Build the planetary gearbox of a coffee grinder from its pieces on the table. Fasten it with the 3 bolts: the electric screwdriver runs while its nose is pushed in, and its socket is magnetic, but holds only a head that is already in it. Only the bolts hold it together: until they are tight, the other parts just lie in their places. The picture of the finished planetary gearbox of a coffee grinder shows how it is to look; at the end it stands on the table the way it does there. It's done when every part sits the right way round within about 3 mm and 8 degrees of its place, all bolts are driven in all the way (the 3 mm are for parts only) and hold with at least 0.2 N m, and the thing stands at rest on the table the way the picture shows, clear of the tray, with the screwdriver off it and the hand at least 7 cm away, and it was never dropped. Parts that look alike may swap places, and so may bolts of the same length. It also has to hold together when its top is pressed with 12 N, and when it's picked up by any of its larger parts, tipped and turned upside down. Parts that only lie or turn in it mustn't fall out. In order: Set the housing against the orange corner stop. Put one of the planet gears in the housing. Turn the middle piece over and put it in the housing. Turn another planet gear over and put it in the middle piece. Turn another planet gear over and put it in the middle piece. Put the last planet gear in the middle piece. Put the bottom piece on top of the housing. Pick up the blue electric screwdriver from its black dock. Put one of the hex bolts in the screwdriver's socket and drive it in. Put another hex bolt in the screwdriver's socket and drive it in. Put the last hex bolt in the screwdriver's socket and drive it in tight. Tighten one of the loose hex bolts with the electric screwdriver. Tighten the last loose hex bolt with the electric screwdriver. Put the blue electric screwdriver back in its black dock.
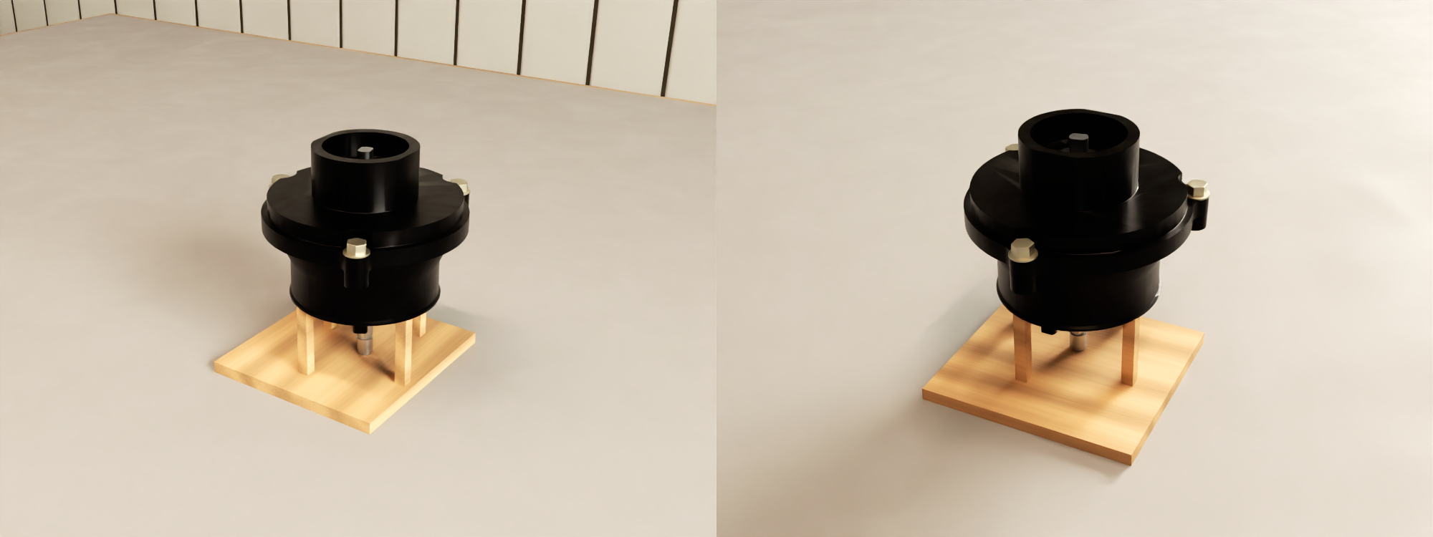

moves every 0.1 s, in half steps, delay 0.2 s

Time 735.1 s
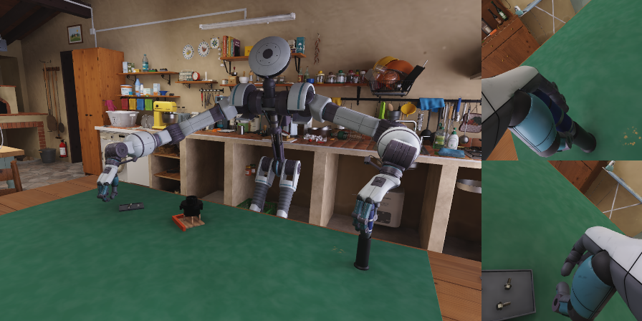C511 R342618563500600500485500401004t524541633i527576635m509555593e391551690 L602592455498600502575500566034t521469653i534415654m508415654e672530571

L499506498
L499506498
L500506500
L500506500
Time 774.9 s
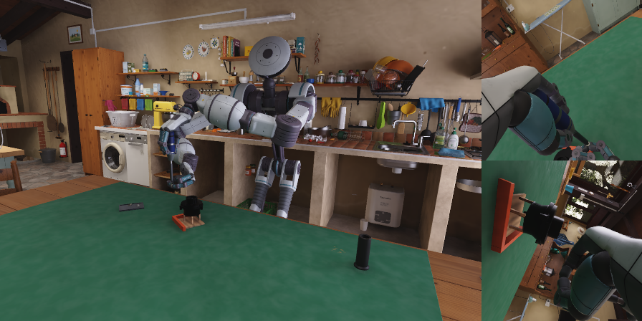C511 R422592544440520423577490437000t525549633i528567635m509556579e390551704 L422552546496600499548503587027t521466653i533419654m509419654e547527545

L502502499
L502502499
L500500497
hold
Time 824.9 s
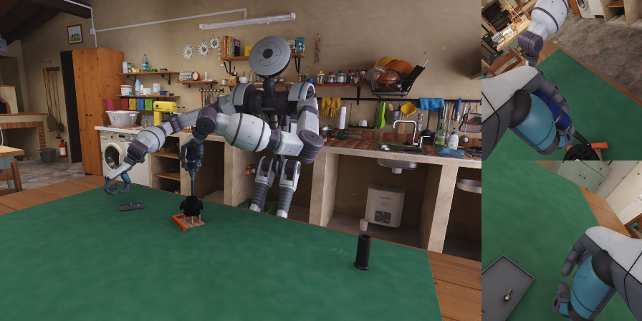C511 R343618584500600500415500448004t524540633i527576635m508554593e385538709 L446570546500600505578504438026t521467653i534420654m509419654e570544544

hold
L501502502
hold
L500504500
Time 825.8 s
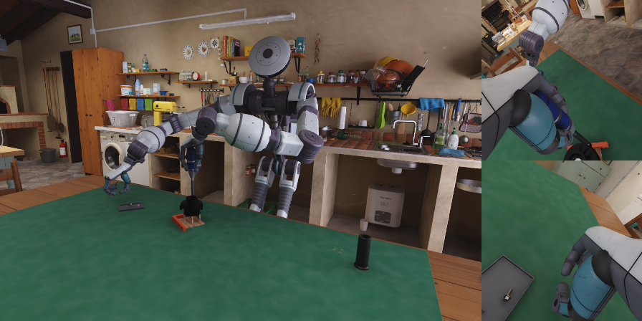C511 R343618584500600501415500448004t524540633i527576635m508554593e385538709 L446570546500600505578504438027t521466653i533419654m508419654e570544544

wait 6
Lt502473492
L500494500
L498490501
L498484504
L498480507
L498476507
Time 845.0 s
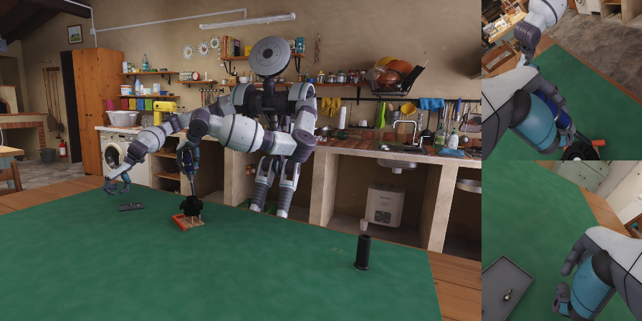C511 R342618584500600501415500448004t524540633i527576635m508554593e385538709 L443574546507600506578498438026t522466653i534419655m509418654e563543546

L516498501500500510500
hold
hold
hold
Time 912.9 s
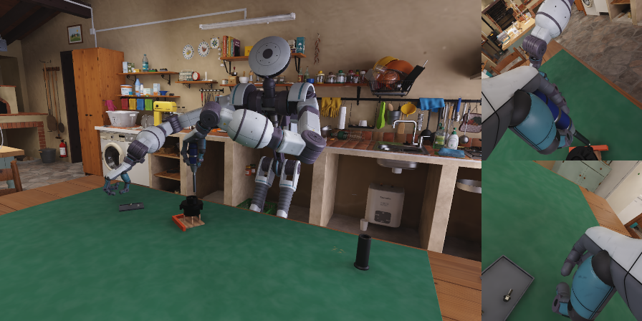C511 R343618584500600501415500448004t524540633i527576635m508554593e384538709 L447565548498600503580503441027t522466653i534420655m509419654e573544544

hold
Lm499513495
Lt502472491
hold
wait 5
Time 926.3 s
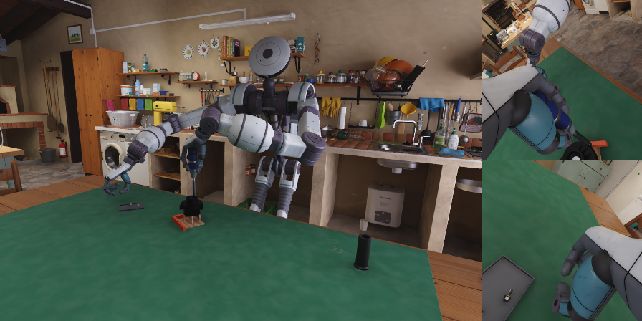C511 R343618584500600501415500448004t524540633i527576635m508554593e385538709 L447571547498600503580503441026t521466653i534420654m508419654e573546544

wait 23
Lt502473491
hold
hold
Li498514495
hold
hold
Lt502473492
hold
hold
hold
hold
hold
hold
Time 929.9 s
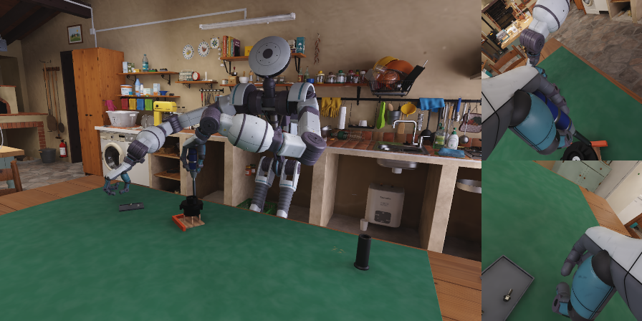C511 R343618584500600501415500448004t524540633i527576635m508554593e385538709 L447571547498600503580503441026t521466653i534420654m508419654e573546544

Lm501514495
hold
hold
Lm499513495
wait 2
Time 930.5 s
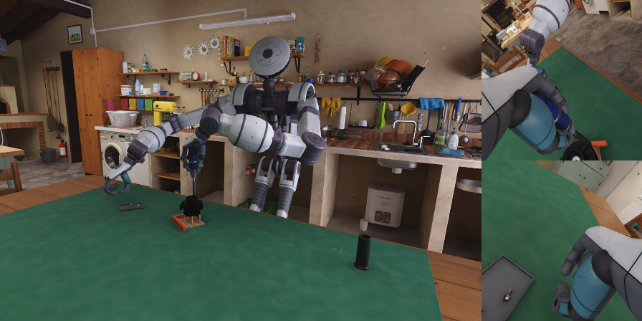C511 R343618584500600501415500448004t524540633i527576635m508554593e385538709 L447571547498600503580503441027t521467653i534420654m510419654e573546544

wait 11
Lt503472492
hold
hold
Lm500514494
hold
hold
Lt503472491
hold
hold
hold
Lt504472491
hold
hold
Lm499513495
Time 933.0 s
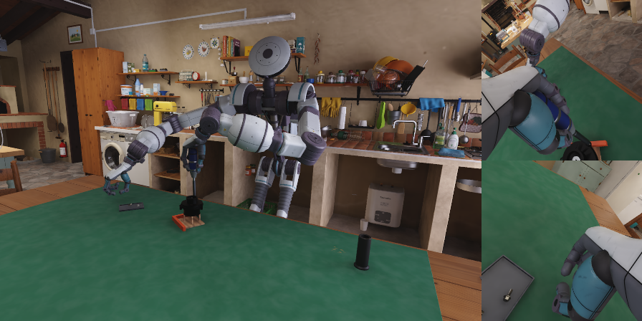C511 R343618584500600501415500448004t524540633i527576635m508554593e385538709 L447571547498600503580503441027t521467653i534420654m510419654e573546544

hold
hold
hold
hold
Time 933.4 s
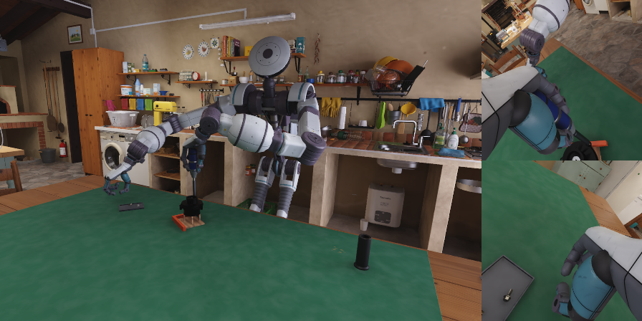C511 R343618584500600501415500448004t524540633i527576635m508554593e385538709 L447571547498600503580503441027t522466653i534420654m510419654e573546544

hold
hold
Lt502473491
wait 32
Lt501473491
hold
Li497513496
hold
hold
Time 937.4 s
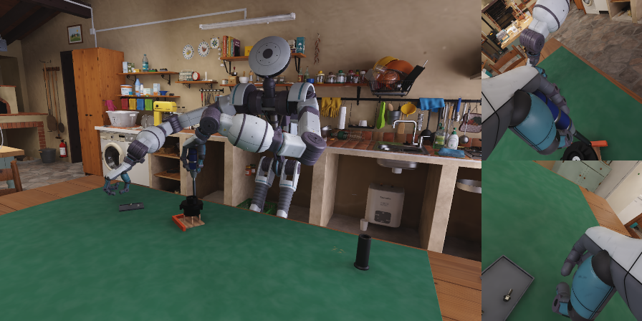C511 R343618584500600501415500448004t524540633i527576635m508554593e385538709 L447571547498600503580503441026t521466653i534420654m509419654e573546544

hold
Lm500514494
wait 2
Lt503472491
hold
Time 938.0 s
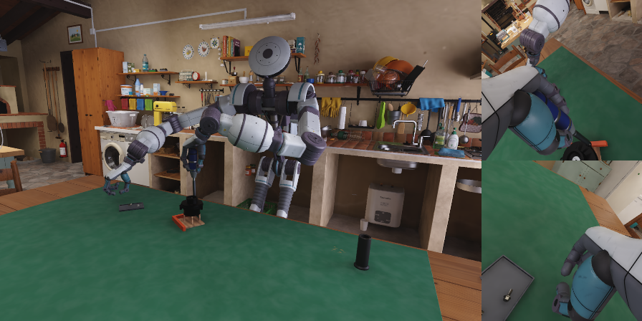C511 R343618584500600501415500448004t524540633i527576635m508554593e385538709 L447571547498600503580503441027t521467653i533420654m510419654e573546544

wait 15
Li498513496
hold
hold
hold
hold
hold
hold
hold
hold
hold
hold
hold
Lm499514494
hold
hold
hold
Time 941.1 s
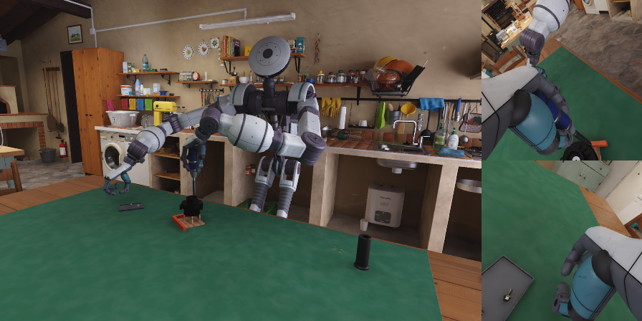C511 R343618584500600501415500448004t524540633i527576635m508554593e385538709 L447571547498600503580503441027t521467653i533420654m510419654e573546544

hold
L501496502
hold
L498496501
L497496500
hold
L499496498501500502500
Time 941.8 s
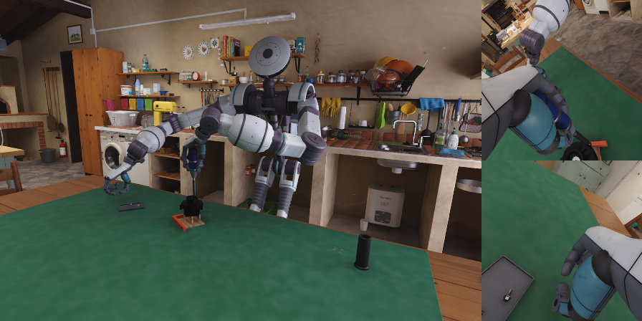C511 R343618584500600501415500448004t524540633i527576635m508554593e385538709 L447570547498600503580503441027t521467653i533420654m509419654e573546544

hold
L497498500
hold
hold
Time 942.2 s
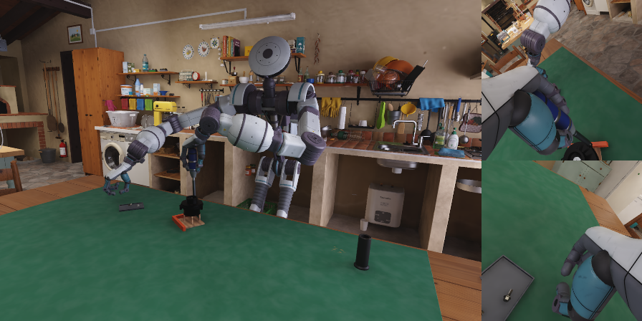C511 R343618584500600501415500448004t524540633i527576635m508554593e384538709 L447570546498600503580504441027t521467653i533420654m509419654e573546544

hold
hold
hold
hold
hold
hold
hold
hold
hold
hold
hold
hold
hold
hold
hold
hold
hold
hold
hold
Li498512496
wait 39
Li498512497
hold
hold
Lm499515494
hold
hold
hold
hold
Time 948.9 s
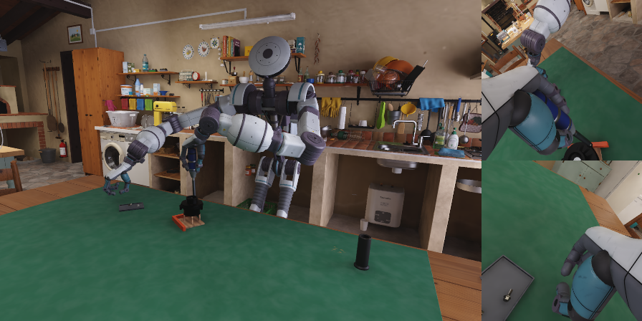C511 R343618584500600501415500448004t524540633i527576635m508554593e384538709 L447570546498600503580504441027t521466653i534420655m509419654e573546544

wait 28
Li498513496
Lt502473492
hold
hold
hold
hold
hold
hold
hold
hold
hold
hold
hold
hold
hold
hold
hold
hold
hold
hold
hold
hold
hold
hold
hold
L500498500
L500500500
hold
L498500501
hold
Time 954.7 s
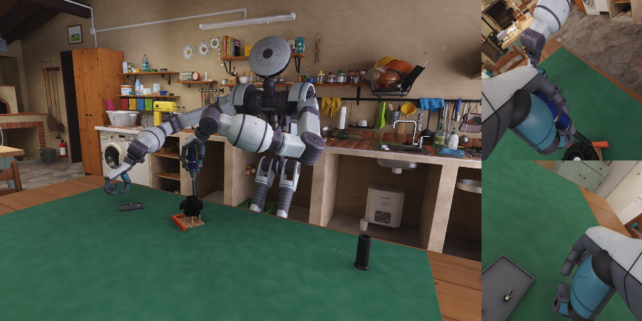C511 R343618584500600501415500448004t524540633i527576635m508554593e385538709 L447571546498600503580504441027t521466653i534420654m509419654e573546545

hold
hold
hold
hold
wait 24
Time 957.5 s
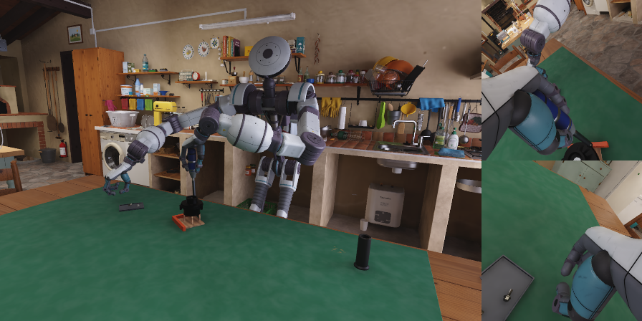C511 R343618584500600501415500448004t524540633i527576635m508554593e385538709 L446571546498600503580504441026t521466653i534420654m509419654e572546545

hold
hold
hold
hold
hold
hold
hold
hold
hold
hold
hold
hold
hold
hold
hold
hold
Lm499515493
hold
hold
L500500500
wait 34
Lt501473492
hold
hold
hold
hold
hold
hold
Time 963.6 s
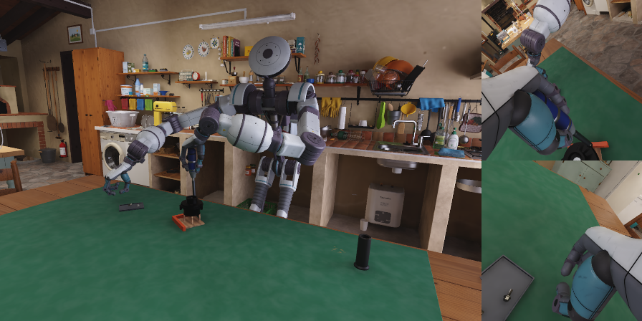C511 R343618584500600500415500448004t524540633i527576635m508554593e385538709 L447571546498600503580504441026t521466653i534420654m509419654e572546545

Lm500515494
hold
Lt502473492
hold
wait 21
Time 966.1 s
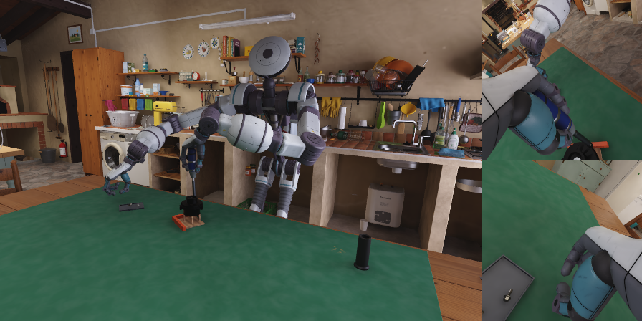C511 R343618584500600501415500448004t524540633i527576635m508554593e385538709 L447571546498600503580504441027t521466653i534420654m509419654e572546545

Lt503473492i497513496
hold
hold
hold
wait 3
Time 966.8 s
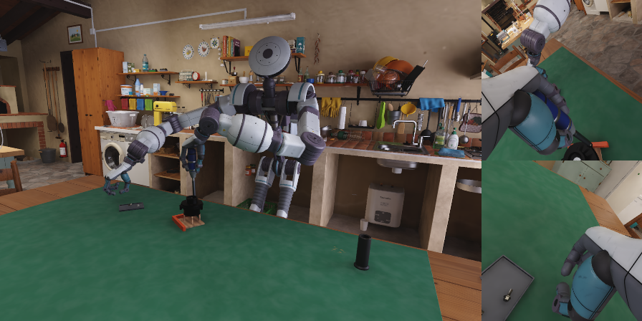C511 R343618584500600500415500448004t524540633i527576635m508554593e385538709 L447571546498600503580504441027t521466653i533420654m509419654e572546545

hold
Lt502473492
hold
hold
hold
hold
hold
hold
hold
hold
hold
hold
Li498513496
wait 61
L500498500
hold
hold
L497496500
hold
L497498500
L497498500
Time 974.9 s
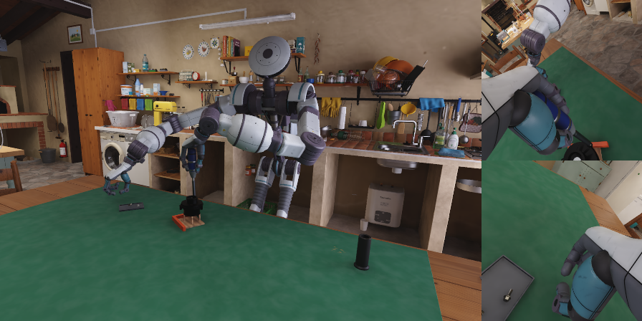C511 R343618584500600501415500448004t524540633i527576635m508554593e384538709 L446571546498600503580504441027t521467653i533420654m509419654e572546545

hold
L497498500t501473492
L497498500
Lm499515493
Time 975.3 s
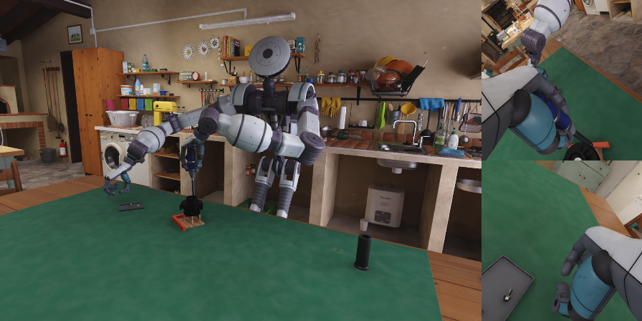C511 R343618584500600501415500448004t524540633i527576635m508554593e384538709 L446571546498600503580504441027t521466653i533420654m509419654e572546545

hold
hold
hold
Lt502473492
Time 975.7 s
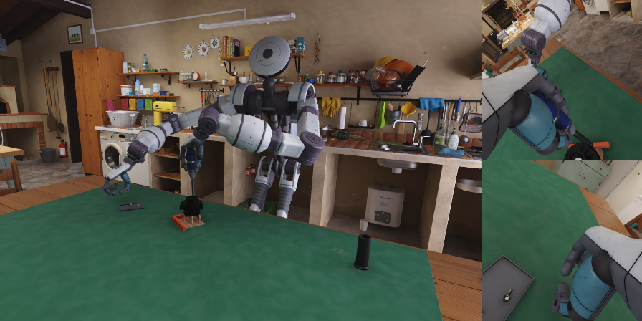C511 R342618584500600501415500448004t524540633i527576635m508554593e384538709 L446571546498600503580504441027t521466653i533420654m509419654e571546545

hold
hold
hold
hold
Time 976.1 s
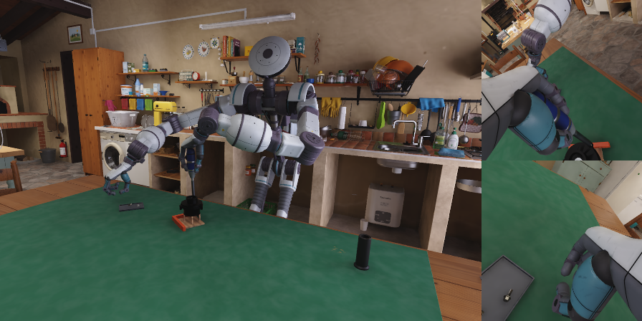C511 R343618584500600501415500448004t524540633i527576635m508554593e384538709 L446571546498600503580504441027t521466653i533420654m509419654e571546545

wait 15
Lt503473492
hold
hold
hold
hold
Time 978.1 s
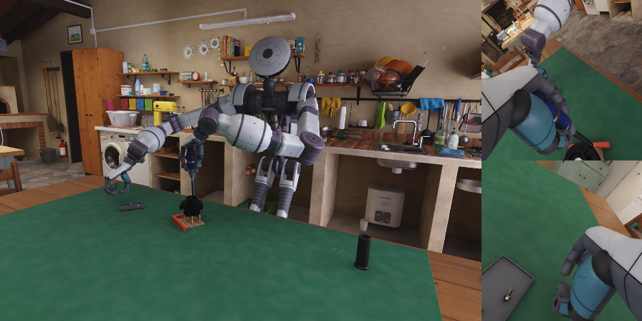C511 R343618584500600501415500448004t524540633i527576635m508554593e385538709 L446571546498600503580504441027t521466653i533420654m509419654e571546545

hold
hold
hold
hold
Lt502473492
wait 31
Lt501473492
hold
hold
hold
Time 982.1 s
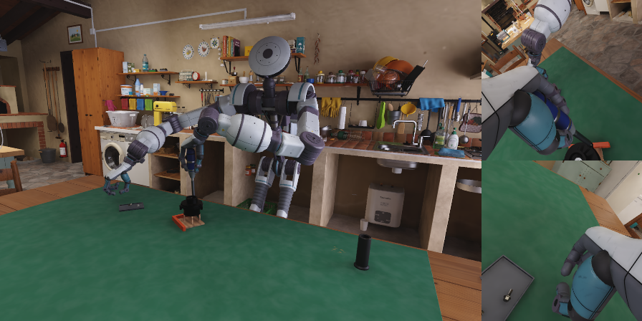C511 R343618584500600501415500448004t524540633i527576635m508554593e385538709 L446571546498600503580504441027t521466653i533420654m509419654e571546545

hold
hold
hold
hold
hold
hold
hold
Lt502473492
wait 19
Lt503473492
hold
hold
hold
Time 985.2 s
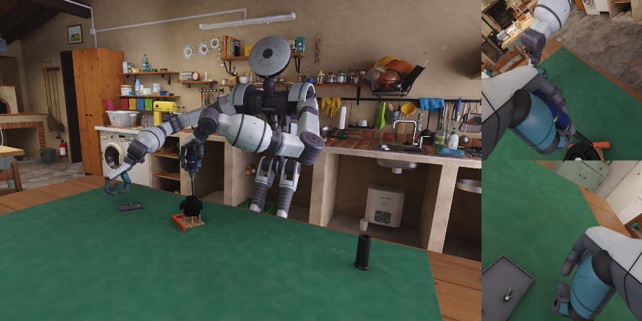C511 R343618584500600501415500448004t524540633i527576635m508554593e385538709 L446571546498600503580504441027t521467653i533420654m509419654e571546545

hold
hold
hold
hold
hold
hold
Lt502473492
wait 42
Lt501473492
hold
hold
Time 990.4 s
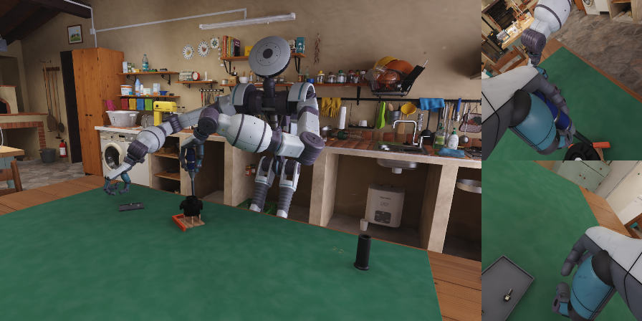C511 R343618584500600501415500448004t524540633i527576635m508554593e385538709 L446571546498600503580504441027t521467653i533420654m509419654e571546545

hold
hold
hold
hold
hold
Lt502473492
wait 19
Lt503473492
hold
hold
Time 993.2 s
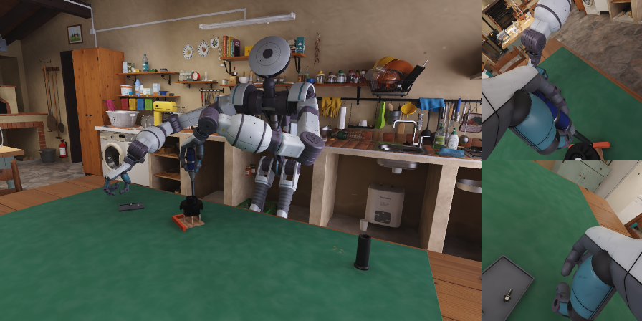C511 R343618584500600501415500448004t524540633i527576635m508554593e385538709 L446571546498600503580504441027t521467653i533420654m509419654e571546545

hold
Lm500515494
hold
hold
Lt502473492
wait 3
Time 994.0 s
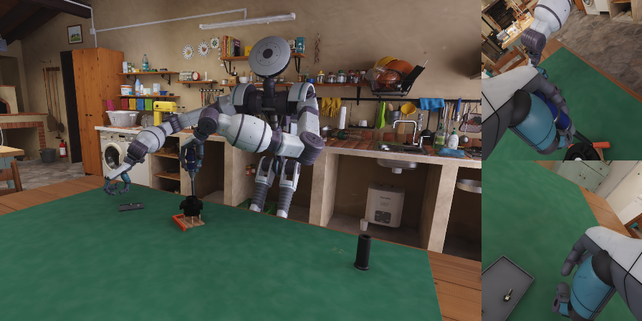C511 R343618584500600501415500448004t524540633i527576635m508554593e385538709 L446571546498600503580504441027t521467653i533420654m509419654e571546545

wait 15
L498498501
hold
L497498500
hold
L497498500
hold
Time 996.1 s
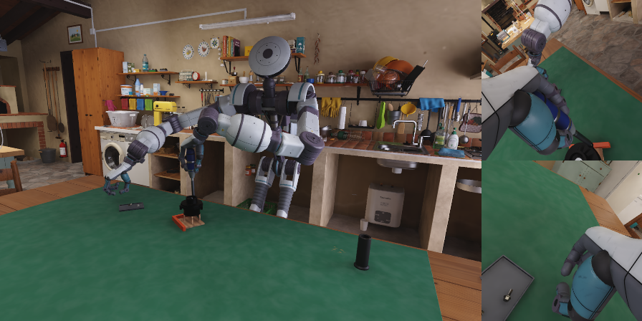C511 R343618584500600501415500448004t524540633i527576635m508554593e385538709 L445571546498600503580504441027t521467653i533420654m509419654e571546545

L497496500
hold
hold
L498498501
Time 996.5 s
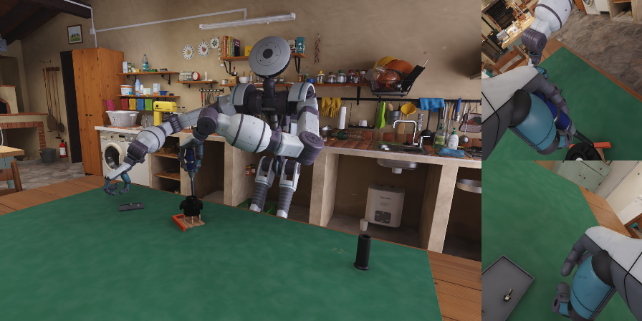C511 R343618584500600501415500448004t524540633i527576635m508554593e385538709 L445570546498600503580504441027t521467653i533420654m509419654e571545545

hold
hold
hold
hold
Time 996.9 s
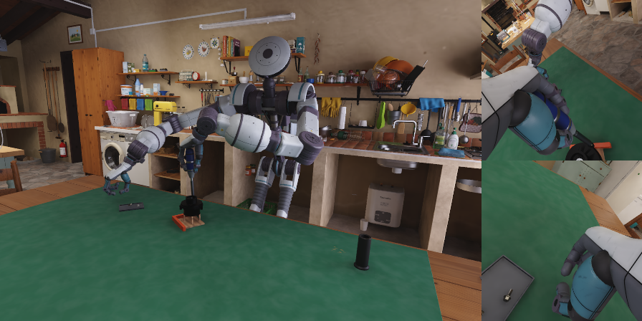C511 R343618584500600501415500448004t524540633i527576635m508554593e385538709 L445571546498600503580504441027t521467653i533420654m509419654e570545545

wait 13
Lm499515493
hold
hold
hold
